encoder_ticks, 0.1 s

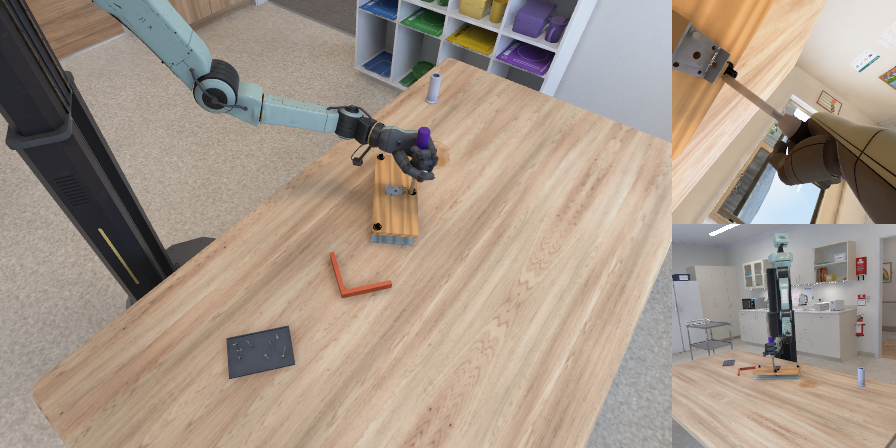R joints 16 22 53 -104 -35 21, 708 -357 200, 6 -100 -8, 100 6 -3, 0, tips 44 75 124, 27 49 78, 7 48 78, -14 45 71. Torso joints 771. Base. Camera 229 -986 945, 21 59 -78, 94 -34 0
2224,2303,2648,861,1653,2290,0,44,75,124,27,49,78,7,48,78,-14,45,71,771,0,0,2048

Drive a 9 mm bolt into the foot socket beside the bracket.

2226,2309,2635,850,1651,2302,0,44,77,123,28,56,70,6,56,73,-14,49,68,771,0,0,2048
